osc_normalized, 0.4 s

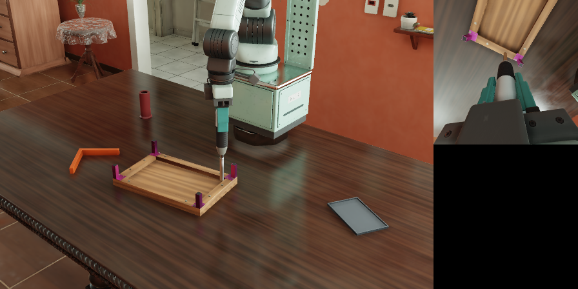R 386 150 219, -1 1 -100, -70 -72 1, 33. Camera 1365 983 815, -67 -58 -46, -65 76 0

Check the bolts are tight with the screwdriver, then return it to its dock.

[0.001, 0.002, 0.183, 0.002, -0.003, 0.023, 1.00]
